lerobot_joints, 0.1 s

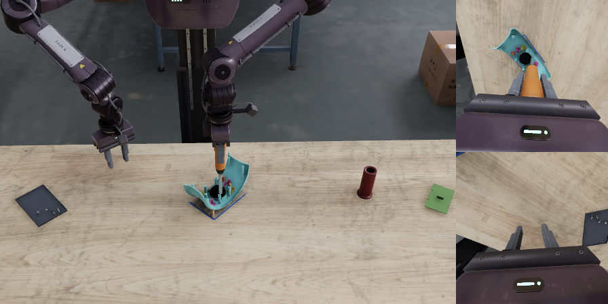R joints 78 50 -112 104 -61 -15 -74, 403 -229 121, 0 0 -100, 57 -82 0, 40. L joints 101 18 -124 94 -59 8 78, 476 79 208, 0 0 -100, 100 6 0, 35. Torso joints 853. Base. Camera 1567 87 1176, -75 1 -66, 1 100 0
{"right_j1.pos": 78.1, "right_j2.pos": 50.5, "right_j3.pos": -112.3, "right_j4.pos": 103.9, "right_j5.pos": -60.9, "right_j6.pos": -14.7, "right_j7.pos": -73.8, "right_grip.pos": 36, "left_j1.pos": 100.5, "left_j2.pos": 18.4, "left_j3.pos": -123.7, "left_j4.pos": 93.9, "left_j5.pos": -58.8, "left_j6.pos": 7.8, "left_j7.pos": 78.3, "left_grip.pos": 31, "t1.pos": 852.8, "forward.pos": 0.0, "left.pos": 0.0, "turn_left.pos": 0.0}

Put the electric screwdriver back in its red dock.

{"right_j1.pos": 78.0, "right_j2.pos": 50.5, "right_j3.pos": -112.3, "right_j4.pos": 103.9, "right_j5.pos": -60.8, "right_j6.pos": -14.8, "right_j7.pos": -73.8, "right_grip.pos": 36, "left_j1.pos": 103.7, "left_j2.pos": 20.6, "left_j3.pos": -123.4, "left_j4.pos": 97.3, "left_j5.pos": -59.7, "left_j6.pos": 8.9, "left_j7.pos": 77.0, "left_grip.pos": 0, "t1.pos": 853.5, "forward.pos": 0.0, "left.pos": 0.0, "turn_left.pos": 0.0}
